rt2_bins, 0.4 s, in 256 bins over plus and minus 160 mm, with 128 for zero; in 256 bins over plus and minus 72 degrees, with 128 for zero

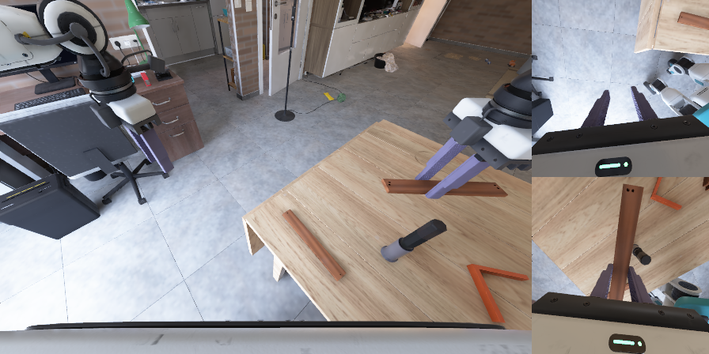R 384 -360 258, -1 1 -100, -100 4 1, 35. L 459 262 258, -1 0 -100, -59 -81 0, 50. Base. Head 0 50. Camera 147 0 569, 64 0 -77, 0 -100 0

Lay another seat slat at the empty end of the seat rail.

0 125 124 128 127 127 127 255 131 124 128 128 128 127 155 128 128 104 128 128
